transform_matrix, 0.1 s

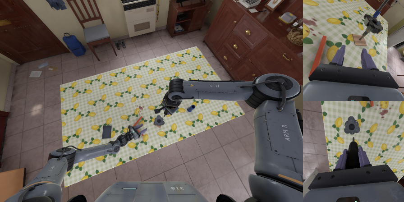R 405 -108 310, -1 0 -100, 78 63 0, 31. L 321 70 66, 51 -73 -44, -69 -66 29, 49. Base. Head 0 69. Camera 216 0 984, 36 0 -93, 0 -100 0
right matrix: -0.626 0.780 -0.006 0.405 0.780 0.626 0.000 -0.108 0.004 -0.004 -1.000 0.310; gripper: 0.031
left matrix: 0.510 -0.691 0.512 0.321 -0.157 -0.660 -0.735 0.070 0.846 0.295 -0.445 0.066; gripper: 0.049
base: 0.000 0.000 0.000
head: 0.000 1.200

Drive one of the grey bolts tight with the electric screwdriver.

right matrix: -0.626 0.780 -0.005 0.406 0.780 0.626 0.001 -0.108 0.003 -0.003 -1.000 0.310; gripper: 0.000
left matrix: 0.370 -0.763 0.530 0.313 -0.198 -0.623 -0.757 0.053 0.908 0.175 -0.382 0.059
head: -0.002 1.200
